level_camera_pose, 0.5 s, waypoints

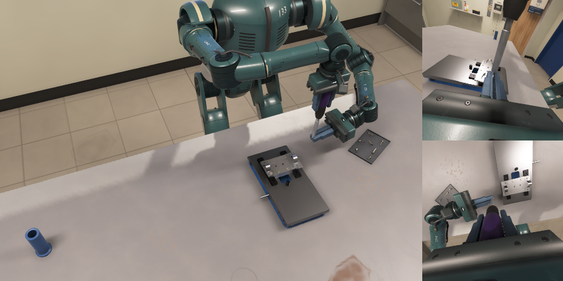R 336 806 858, 1 100 0, -93 1 -36, 35. L 346 958 861, -90 20 -38, -39 0 92, 3. Base. Camera 1091, 0 75 66, 100 0 0
R584701465501600500407501464035 L586740465410520462461500592003 B500500500

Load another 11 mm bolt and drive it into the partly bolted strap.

R584703465500600500407500464000 L587739466412530463461500592000
